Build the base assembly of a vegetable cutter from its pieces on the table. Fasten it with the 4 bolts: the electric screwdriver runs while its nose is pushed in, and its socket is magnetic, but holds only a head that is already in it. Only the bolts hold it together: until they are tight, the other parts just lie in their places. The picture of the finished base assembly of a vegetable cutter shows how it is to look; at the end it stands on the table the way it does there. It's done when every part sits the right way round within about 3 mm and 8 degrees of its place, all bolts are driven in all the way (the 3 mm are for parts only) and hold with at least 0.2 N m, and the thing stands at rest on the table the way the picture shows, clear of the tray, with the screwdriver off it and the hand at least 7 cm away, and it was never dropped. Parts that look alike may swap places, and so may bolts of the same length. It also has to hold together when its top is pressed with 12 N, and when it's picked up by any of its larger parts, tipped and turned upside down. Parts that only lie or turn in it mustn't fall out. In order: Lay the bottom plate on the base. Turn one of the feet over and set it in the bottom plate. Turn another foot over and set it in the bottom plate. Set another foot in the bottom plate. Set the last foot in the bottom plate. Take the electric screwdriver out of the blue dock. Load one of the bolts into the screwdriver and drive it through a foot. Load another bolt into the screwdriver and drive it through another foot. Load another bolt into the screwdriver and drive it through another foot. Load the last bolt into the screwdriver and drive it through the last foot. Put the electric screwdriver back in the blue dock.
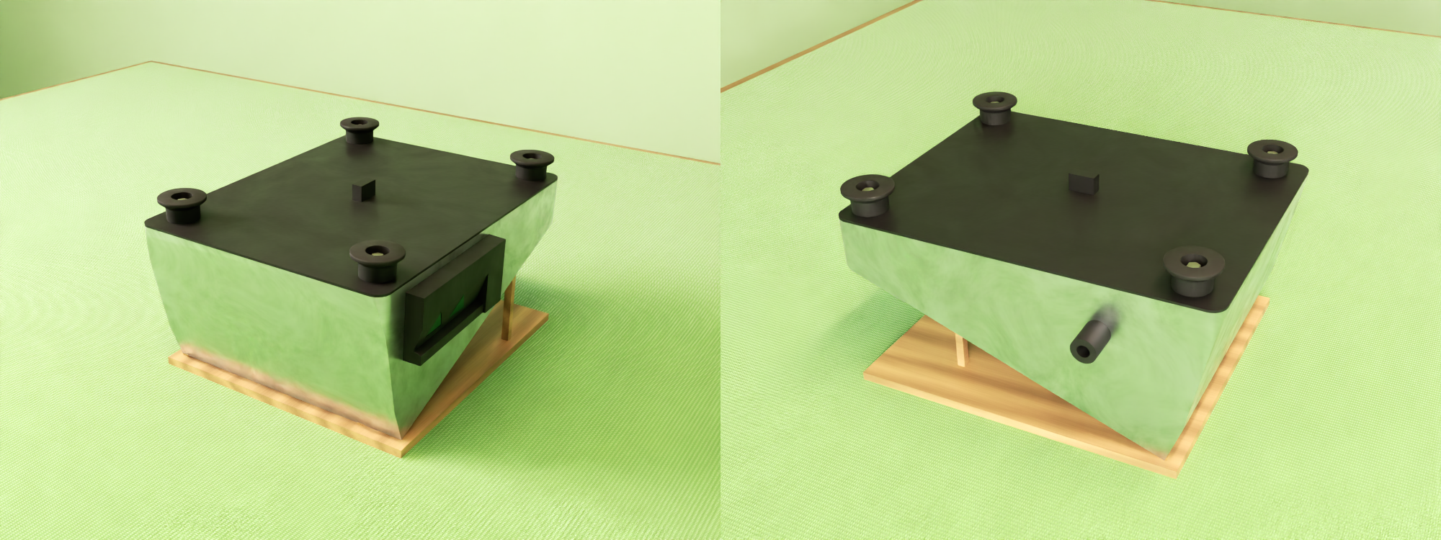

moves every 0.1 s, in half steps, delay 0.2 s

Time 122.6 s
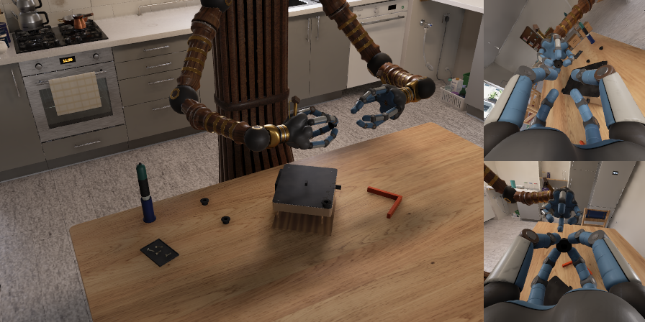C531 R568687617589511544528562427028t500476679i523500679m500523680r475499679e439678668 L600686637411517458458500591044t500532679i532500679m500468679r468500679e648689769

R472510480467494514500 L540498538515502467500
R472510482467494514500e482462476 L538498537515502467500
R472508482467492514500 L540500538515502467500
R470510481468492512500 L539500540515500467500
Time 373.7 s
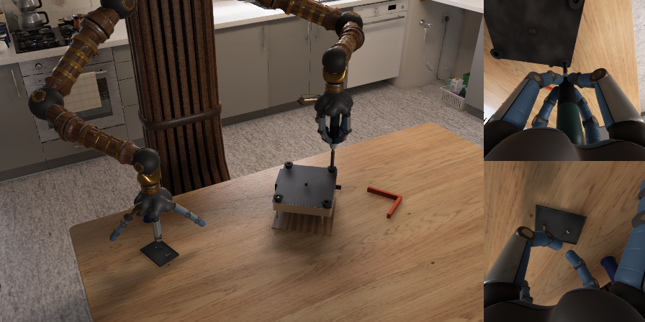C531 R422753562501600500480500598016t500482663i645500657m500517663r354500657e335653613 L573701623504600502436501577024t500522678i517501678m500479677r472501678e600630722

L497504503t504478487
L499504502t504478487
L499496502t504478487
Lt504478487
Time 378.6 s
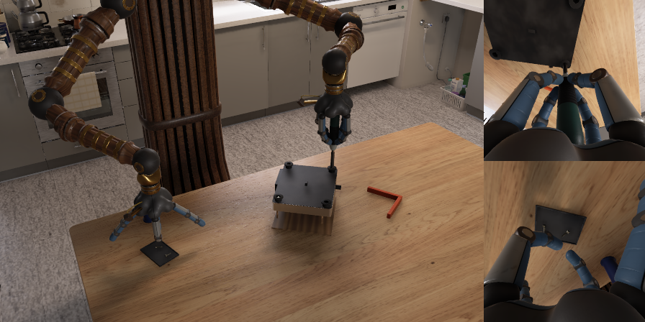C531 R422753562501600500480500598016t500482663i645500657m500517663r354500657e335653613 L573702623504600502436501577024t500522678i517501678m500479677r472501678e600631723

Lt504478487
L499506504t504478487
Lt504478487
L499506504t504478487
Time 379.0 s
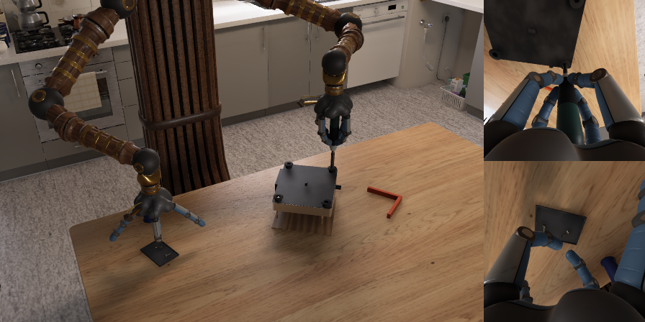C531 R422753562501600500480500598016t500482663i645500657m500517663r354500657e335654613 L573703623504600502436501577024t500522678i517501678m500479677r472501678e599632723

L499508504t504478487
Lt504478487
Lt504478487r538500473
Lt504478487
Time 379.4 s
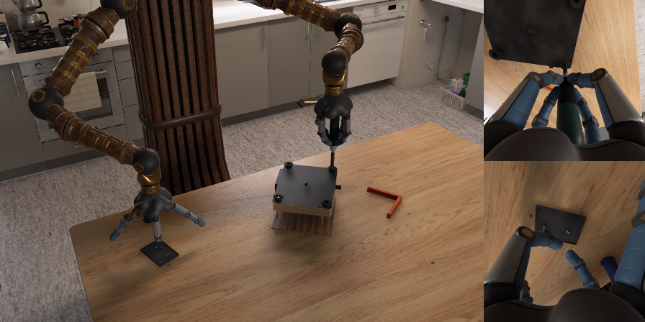C531 R422753562501600500480500598016t500482663i645500657m500517663r354500657e335654613 L573703623504600502436501577024t500522678i517501678m500479677r472501678e599632723

L499508504t504478487
Lt504478487
Lt504478487
Lt504478487
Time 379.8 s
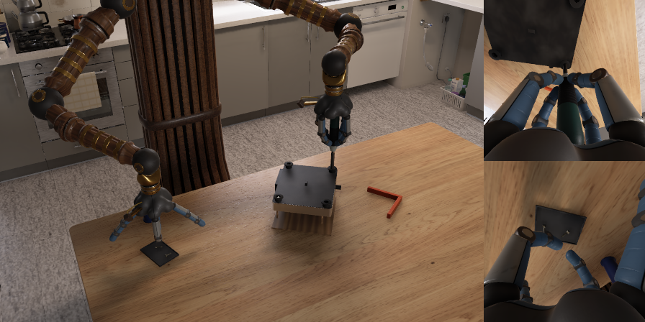C531 R422753562501600500480500598016t500482663i645500657m500517663r354500657e335654613 L573703623504600502436501577024t500522678i517501678m500479677r472501678e599632723

L499508504t504478487
Lt504478487
Lt504478487
Lt504478487
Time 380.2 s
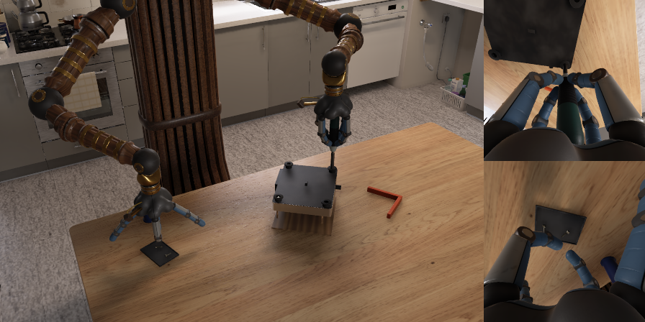C531 R422753562501600500480500598016t500482663i645500657m500517663r354500657e335653613 L573703623504600502436501577024t500522678i517501678m500479677r472501677e599632723

Lt504478487
Lt504478486e413664499
Lt504478486
Lt504478487
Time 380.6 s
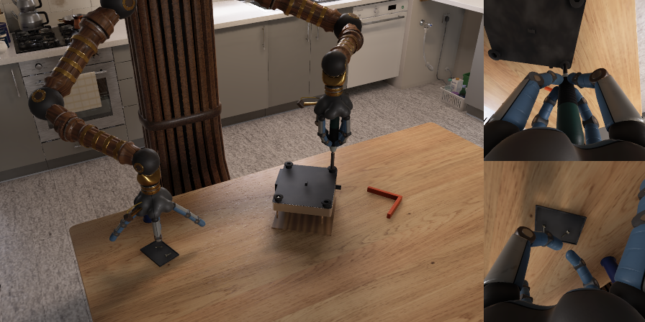C531 R422753562501600500480500598016t500482663i645500657m500517663r354500657e335653613 L573704623504600502436501577024t500522678i517501678m500479677r472501678e599632723

Lt504478487
L499508504t504478487
L499510504t504478487r539499473
L499512504t504478487
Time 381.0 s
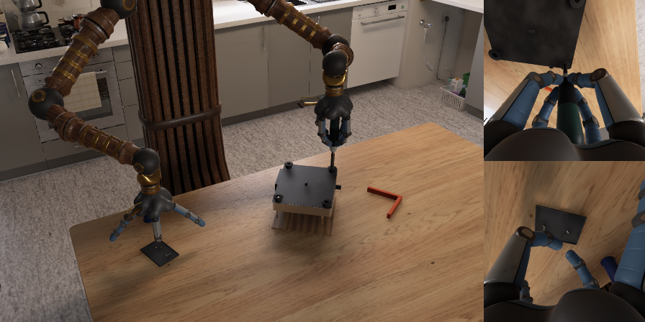C531 R422753561501600500480500598016t500482663i645500657m500517663r354500657e335654613 L573704623504600501436501577024t500522678i517500678m499479677r472502677e589653723

Lt504478487
L499510504t504478487m496537473
L499512504t504478487r538498473
Lt504478487
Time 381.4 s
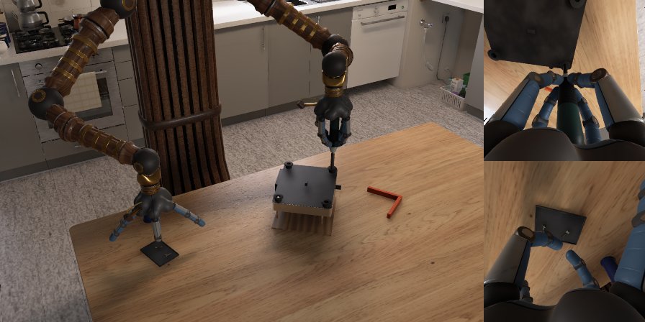C531 R422753562501600500480500598016t500482663i645500657m500517663r354500657e335654613 L573704623504600501436501577024t500522678i517500678m499479677r472501677e588653723

L499512504t504478487i475500485
Lt504478487
L501512502t504478487
L501514504t504478487
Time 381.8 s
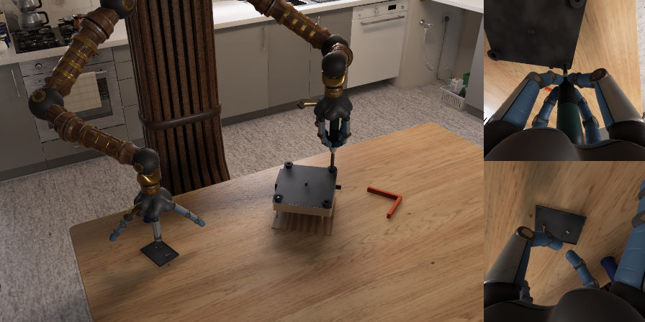C531 R422753562501600500480500598016t500482663i645500657m500517663r354500657e335654613 L573704623504600501436501577024t500522678i517500678m500479677r472501677e588653723

L499514504t504478487
L499512504t504478487
Lt504478487
Lt504478487
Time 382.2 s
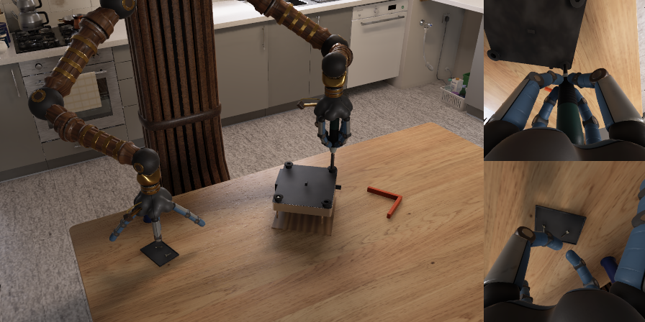C531 R422753562501600500480500598016t500482663i645500657m500517663r354500657e335654613 L573705623504600502436501577024t500522678i517501678m500479677r472501677e588653723

L499514504t504478487m497537473
Lt503478487i477508485m504537473r539490474
Lt503479487i478511485m508537473r539488474
Lt503479487i478512485r539486474
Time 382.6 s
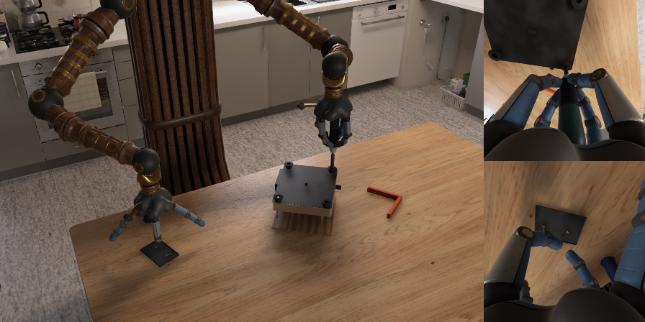C531 R422753561501600500480500598016t500482663i645500657m500517663r354500657e335654613 L573705623503600501435501576023t500521677i514494677m490479677r471509677e588654723

Lt500477486i468503476m505534478r535495480
Li467500474m500534477r534498480
Li466499474r533499480
Li467500475r534499480
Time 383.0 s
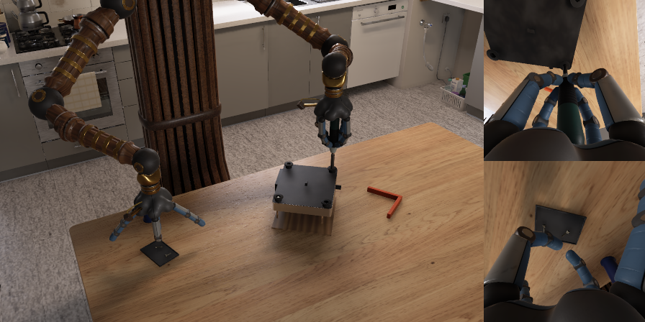C531 R422753562501600500480500598016t500482663i645500657m500517663r354500657e336654613 L573705623504600502436501576024t500522678i517499678m498479677r472503677e588653723

Li468501476
hold
Lm501534477
Le368644475
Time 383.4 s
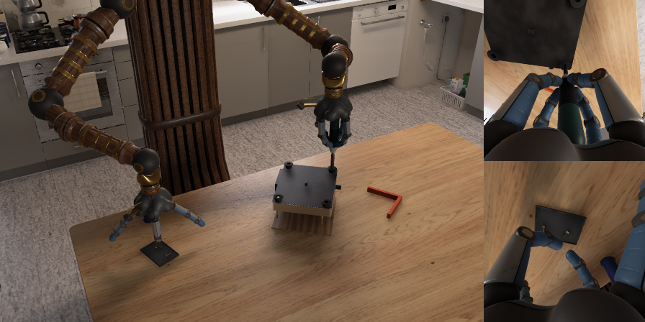C531 R422753562501600500480500598016t500482663i645500657m500517663r354500657e335654613 L573705623504600502436501577024t500522678i515497677m495479677r471506677e588653723

L501512504
L502506509i469501477m502533478r535496479e412592482
L500496508i470501477e474526495
L500484506e513488499
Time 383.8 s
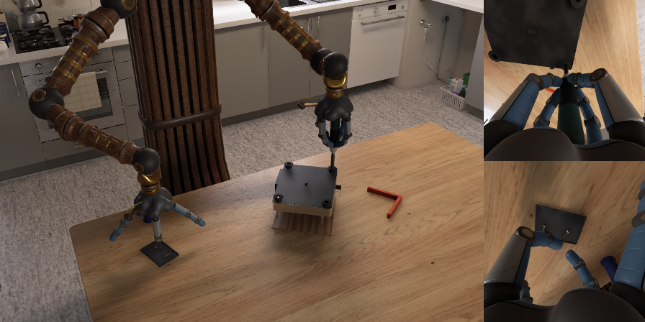C531 R422753562501600500480500598016t500482663i645500657m500517663r354500657e336653613 L573705623503600502436500577023t500522678i515496677m494479677r471507677e577666720

L500478506t501477486m502534477e525476499
L500464506t501477486e530466496
L498456506t501477486e533460492
L497462503t501477486i470502477e527464491
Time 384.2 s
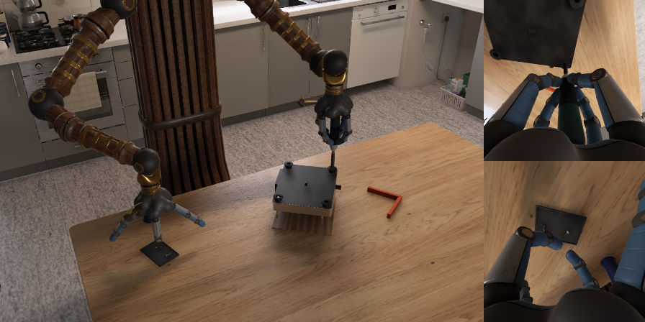C531 R422753561501600501480500598016t500482663i645500657m500517663r354500657e335654613 L573701623503600502436501577023t500522678i515496677m494479677r471507678e576667720

L499472502t501477486
L500484500t501477486e510484492
Lt501477486
Lt501477486
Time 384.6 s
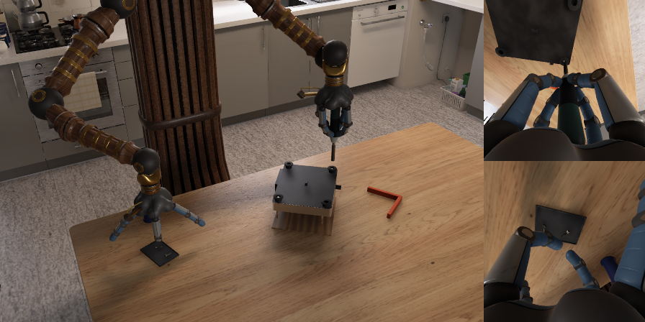C531 R422753562501600500480500598016t500482663i645500657m500517663r354500657e335653613 L573694624504600502436501577023t500522678i515496677m493479677r471507678e582661720

Lt501477486
Lt501477486i470503478
Lt501477486
Lt501477486m502534477
Lt501477486
Lt501477486
Lt501477486
Lt501477486
Lt501477486m501534477
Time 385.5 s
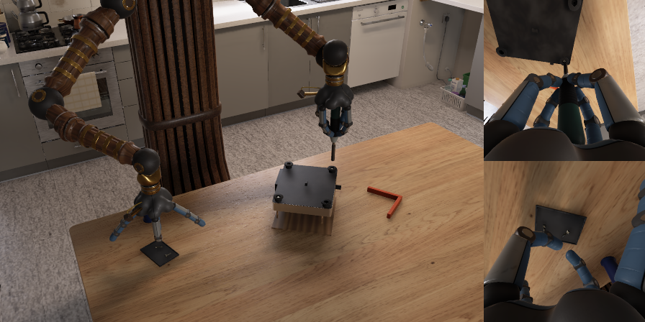C531 R422753561501600500480500598016t500482663i645500657m500517663r354500657e335653613 L573694623504600502436501577023t500522678i515496677m493479677r471507678e582660720

Lt501477486
Lt501477486r536496478
Lt501477486
Lt501477486
Lt501477486
Lt501477486i471503479
Lt501477486
Lt501477486
Lt501477486
Lt501477486
Lt501477486r536495479
Lt501477486
Lt501477486r536495478
Lt501477486
Lt501477486
Lt501477486
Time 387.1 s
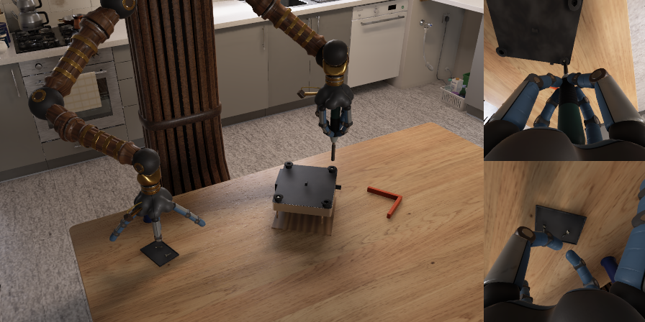C531 R422753562501600500480500598016t500482663i645500657m500517663r354500657e335653613 L573694623504600502436501577023t500522678i515496677m493479677r471507678e582660720

Lt501477486
Lt501477486
Lt501477486
Lt501477486m501535476
Lt501477485i472504479
Lt501477486
Lt501477486
Lt501477486r536494478
Lt501477486
Lt501477486
Lt501477486
Lt501477486i472504480
Lt501477486
Lt501477486
Lt501477486
Lt501477486m500535476r537494477
Lt501477486
Lt501477486
Lt501477486
Lt501477486
Lt501477486
Lt501477486
Lt501477486
Lt501477486
Lt501477486
Lt501477486
Lt501477486
Lt501477486
Lt501477486
Lt501477486i473504481
Lt501477486
Lt501477486
Lt501477486
Lt501477486
Lt501477486
Lt501477486
Lt501477486
Lt501477486
Lt501477486
Lt501477486
Lt501477486
Lt501477486
Lt501477486
Rt500502500m500499500 Lt501477486m499535476
R499510502504502501500t500502498i500500501m500497498r501500501 Lt501477486
R500524500508502502500t500505497i497500503m500494496r505500505 Lt501477486
R502534499510502503500t500501500i498500502m500499500r500500501 Lt501477486
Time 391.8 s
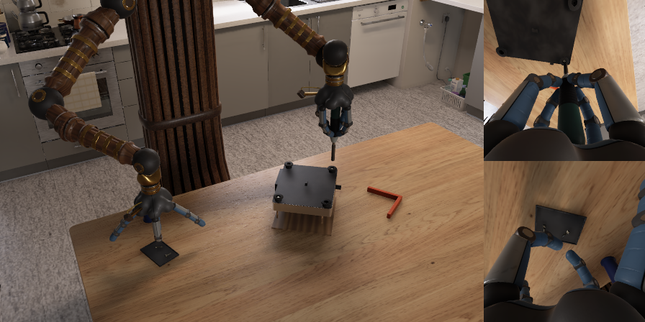C531 R422753561501600501481499598014t500483663i646500657m500517663r354500657e335653613 L573694623504600502436501577023t500522678i515496677m493479677r471507678e582660720

R502538499510502501500i501500500r499500499 Lt501477486
R502534501506502500500 Lt501477486
R499524502502502501500 Lt501477486i474505482r537494476
R499520502r497500497 Lt501477486
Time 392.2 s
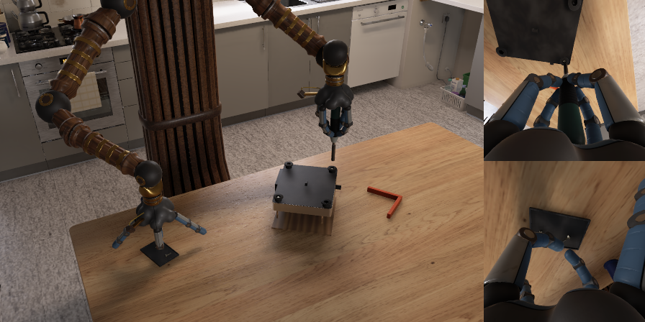C531 R423761561499600509482491598010t500485663i646500658m500515662r356500659e341656611 L573695623504600502436501577023t500522678i515496677m493479677r471507678e582660719

R498518501 Lt501477486
R496512501500500500500r496500496 Lt501477486
Lt501477486
Lt501477486
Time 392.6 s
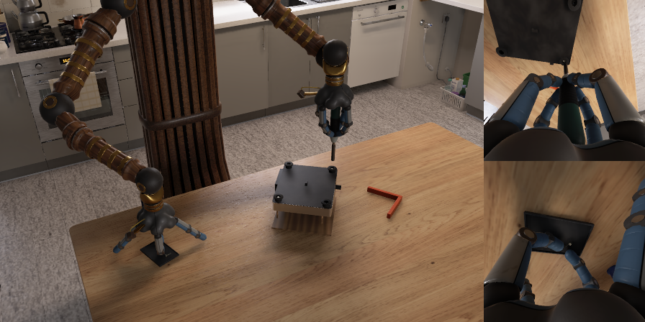C531 R423765561499600509483491598011t500485663i645500659m500515662r357500660e344658612 L573694623504600502436501577023t500522678i515496677m493479677r471507678e582660720

Lt501477486
Lt502477486
Rr497500497 Lt502477486
Rt500505500m500496500 Lt502477486
Lt502477486
Rt500505500m500495500 Lt502477486
Rt500505500m500495500 Lt502477486
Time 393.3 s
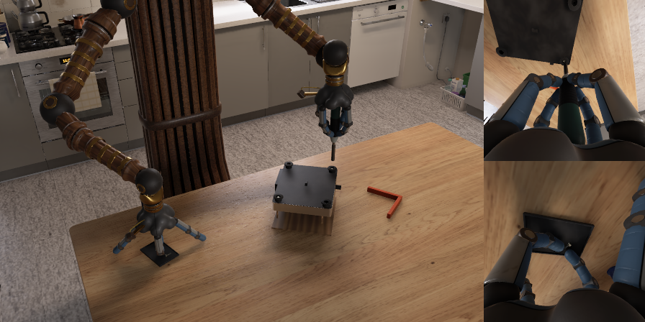C531 R423766561499600509483491598007t500487663i645500659m500514663r358500661e344658612 L573694623504600502436501577023t500522678i515496677m493479677r471507678e582660720

Rt500504500m500495500 Lt502477486
Rt500501500m500498500 Lt502477486
Rt500502498i500501500m500496497r497500497 Lt502477486
Rt500503497i497500502m500495495r501500500 Lt502477486r538493476
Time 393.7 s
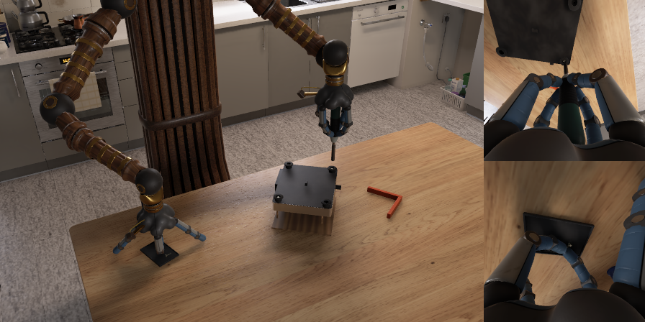C531 R423766561499600509483491598000t500492663i645500659m500509663r358500661e344658612 L573694623504600502436501577023t500522678i515496677m493479677r471507678e582660720

Ri495500504m500495496r502500502 Lt502477486
Rt500504497i493500505m500494496r504500503 Lt502477486
Ri495500504m500493495r503500503 Lt502477486
Rt500505496i497500502m500492494r505500503 Lt502477486
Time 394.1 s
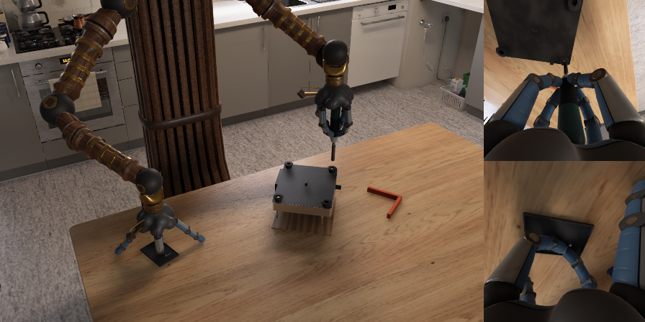C531 R423766561499600509483491598000t500492663i638500665m500509663r362500665e344658612 L573694623504600502436501577023t500522678i515496677m493479677r471507678e582660720

Ri497500502r504500503 Lt502477486
Ri497500502r506500504 Lt502477486
Ri497500502r508500505 Lt502477486i475505483
Rr504500503 Lt502477486
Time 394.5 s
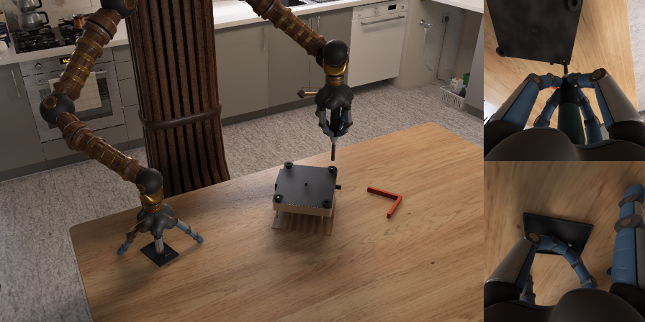C531 R422766561499600509483491598000t500492663i632500669m500509663r367500668e344658612 L573694623504600502436501577023t500522678i515496677m493479677r471507678e582660719

Rr505500503 Lt502477486
R499502502i498500501r505500503 Lt502477486
R499498502t500504497m500493495r502500501 Lt502477486
R499490502m500494496 Lt502477486
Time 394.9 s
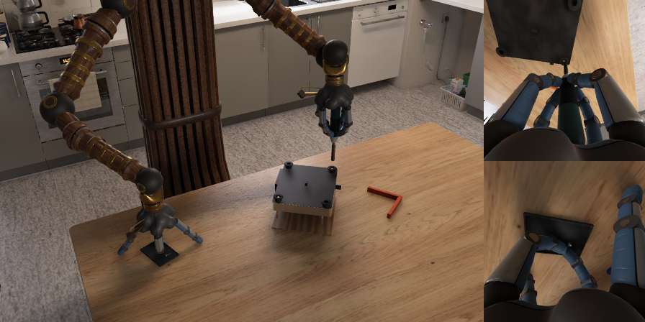C531 R423766561499600509483491598000t500492663i631500670m500509663r370500670e344658612 L573694623504600502436501577023t500522678i515496677m493479677r471507678e582660719

R498482501m500495496 Lt502477486
R498476501t500503498i503500498m500495497r496500497 Lt502477486m499535475
R497474503i506500496r494500496 Lt502477486
R501478504i508500495m500496497r493500495 Lt502477486
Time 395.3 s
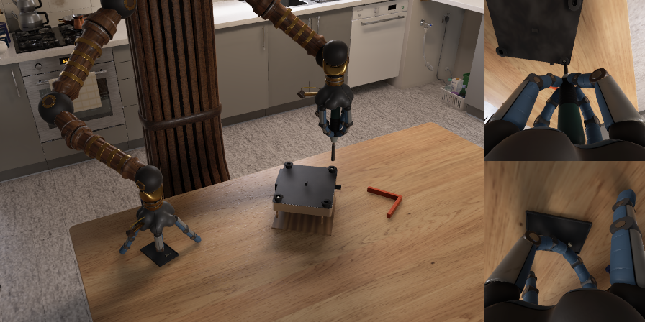C531 R423763561499600509483491598000t500492663i624500674m500509663r375500674e343657612 L573695623504600502436501577023t500522678i515496677m493479677r471507678e582660719

R501484504r492500495 Lt502477486
Ri506500495 Lt502477486r538493475
R499496502i504500497r493500495 Lt502477486
Lt502477486
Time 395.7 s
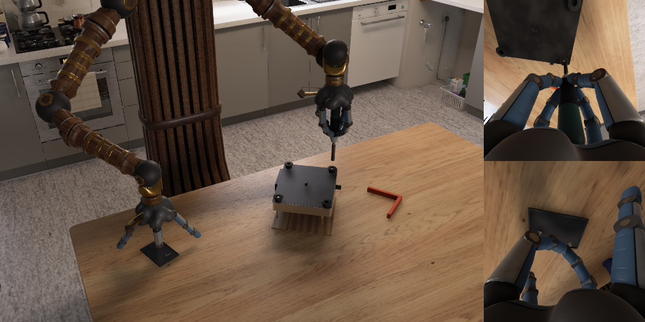C531 R422759562499600509483491598000t500492663i630500670m500509663r372500672e341656611 L573694623504600502436501577023t500522678i515496677m493479677r471507678e582660720

Ri505500497r497500498 Lt502477486
Lt502477486
Lt502477486
Ri502500498r497500498 Lt502477486
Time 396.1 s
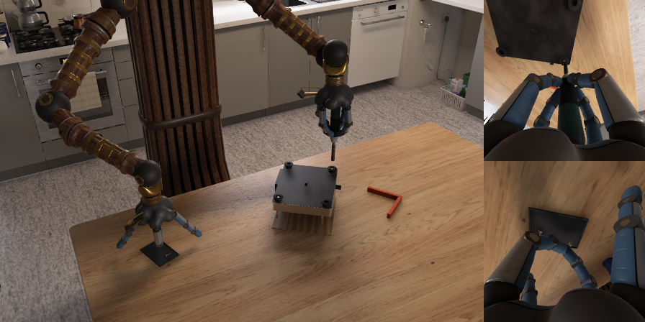C531 R422759561499600509483491598000t500492663i631500670m500509663r369500670e341656611 L573694623504600502436501577023t500522678i515496677m493479677r471507678e582660719

Ri501500499 Lt502477486
Ri499500500 Lt502477486
Ri496500502 Lt502477486
Ri496500503 Lt502477486
Ri494500503 Lt502477486
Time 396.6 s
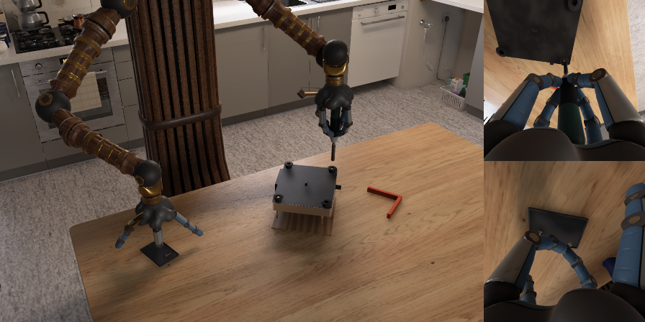C531 R422759561499600509483491598000t500492663i633500668m500509663r366500667e341656611 L573694623504600502436501577023t500522678i515496677m493479677r471507678e582660720

Lt502477486
Ri498500501 Lt502477486
Ri499500500 Lt502477486i475505484
Lt502477486
Lt502477486
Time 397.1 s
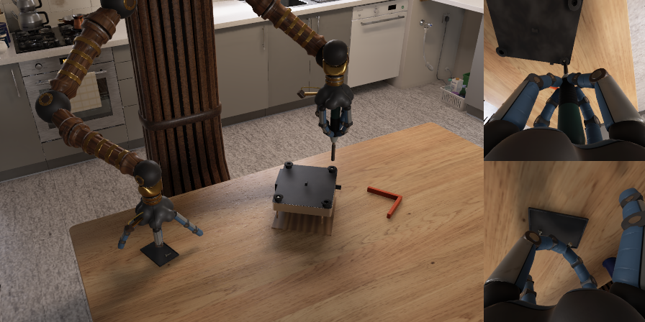C531 R422759562499600509483491598000t500492663i626500671m500509663r366500667e341656611 L573694623504600502436501577023t500522678i515496677m493479677r471507678e582660720

Lt502477486
Ri501500500 Lt502477486
Lt502477486
Lt502477486
Lt502477486
Lt502477486
Lt502477486
Rt500504497i501500500r499500499 Lt502477486
R501498502502504499500t500508493i502500499m500489491 Lt502477486
R504496501503510497500t500513488i499500500m500481483 Lt502477486
R506492502505516495500t500516485i496500502m500476478r501500500 Lt502477486
R508488502508520494500i493500504r501500501 Lt502477486
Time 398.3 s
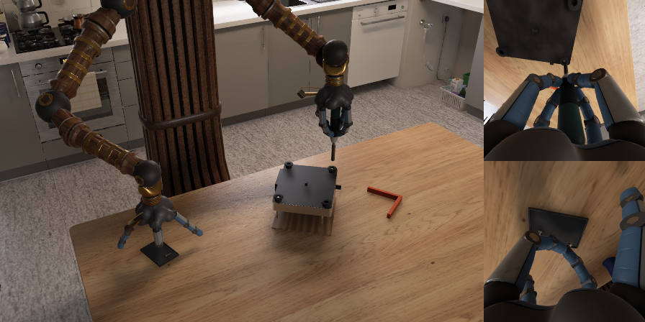C531 R423759562500599510484490598000t500492663i628500671m500509663r367500668e341656611 L573694623504600502436501577023t500522678i515496677m493479677r471507678e582660720

R510486501511526491500i492500504r501500500 Lt502477486
R511486499513530489500i493500504r499500499 Lt502477486
R513484499513532489500i495500502r499500499 Lt502477486
R514484502513532489500 Lt502477486
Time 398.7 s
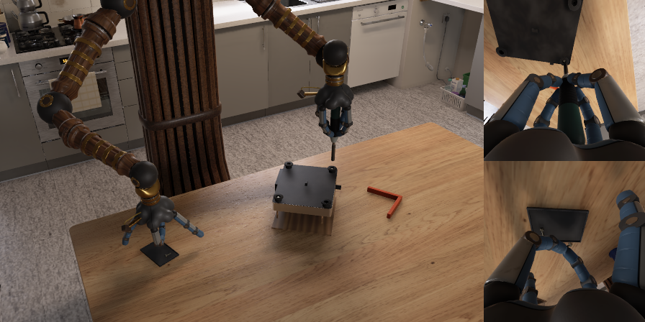C531 R425757562507599516499484599000t500493663i622500674m500509663r372500672e341658613 L573694623504600502436501577023t500522678i515496677m493479677r471507678e582660720

R514482502513532489500i498500501 Lt502477486
R512482501513530489500e505510505 Lt502477486
R512482501513530489500 Lt502477486
R512482501513532489500i499500500 Lt502477486
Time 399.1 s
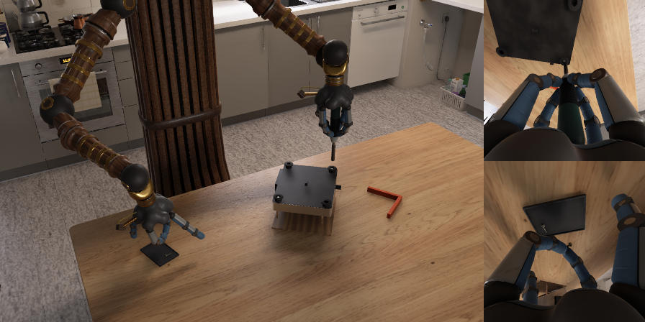C531 R429753562519595523521473594000t500493663i617500676m500509663r376500674e341662616 L573694623504600502436501577023t500522678i515496677m493479677r471507678e582660720

R512482503515532490500 Lt502477486
R512484503515532490500 Lt502477486
R512484501515530490500t500516486 Lt502477486
R513484499517530490500 Lt502477486m498535475
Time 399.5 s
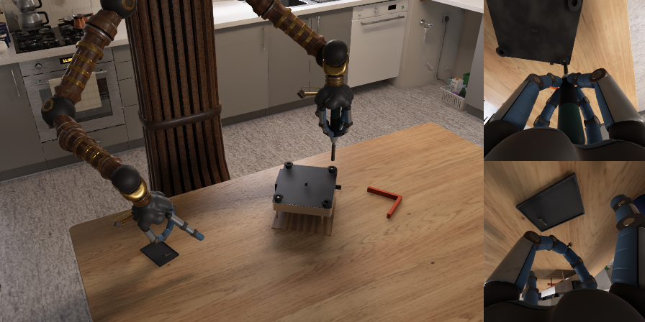C531 R432750562533591527541461583000t500493663i615500677m500509663r376500674e341665620 L573694623504600502436501577023t500522678i515496677m493479677r471507678e582660719

R513484499521528491500 Lt502477486i476505484
R515484500525526492500 Lt502477486
R515484500526524495500e518500488 Lt502477486
R513484499526524495500 Lt502477486r539493474
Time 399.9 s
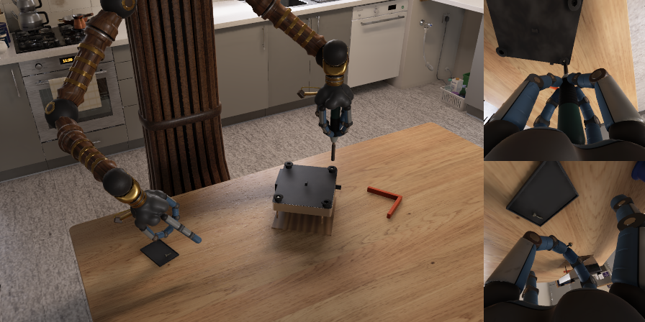C531 R435746561544585529554449567000t500493663i615500677m500509663r376500674e342669623 L573694623504600502436501577023t500522678i515496677m493479677r471507678e582660719

R512484501527524493500 L486494496498502499500t502477486e508486492
R514484504527524493500 L469492492498504499500t502477486e518472488
R514482504526524495500 L452488485498508499500t502477486e526458480
R514482504526524495500 L442482478496510499500t502477486e531446469
